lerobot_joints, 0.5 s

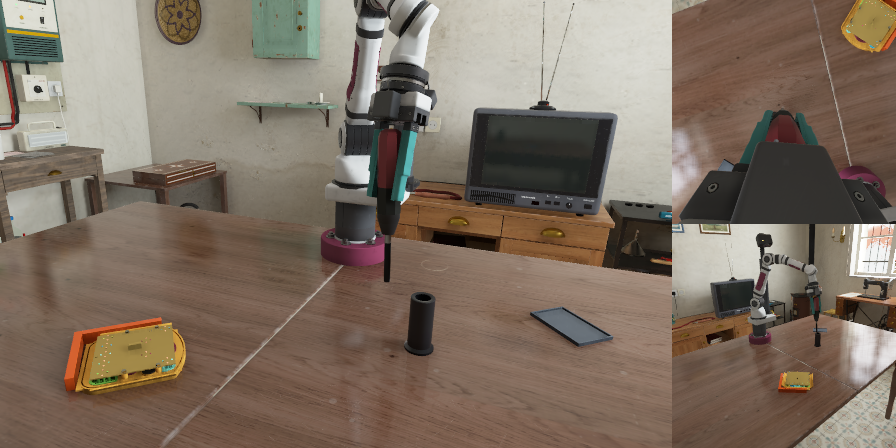R joints -30 15 95 -30 68 38, 395 178 266, 25 -4 -97, -37 -93 -6, 33. Camera 1018 343 416, -89 -34 -30, -37 93 2
{"j1.pos": -29.6, "j2.pos": 15.3, "j3.pos": 95.3, "j4.pos": -29.5, "j5.pos": 67.6, "j6.pos": 37.9, "grip.pos": 42}

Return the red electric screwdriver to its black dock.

{"j1.pos": -39.7, "j2.pos": 23.0, "j3.pos": 96.9, "j4.pos": -30.5, "j5.pos": 62.8, "j6.pos": 49.6, "grip.pos": 0}
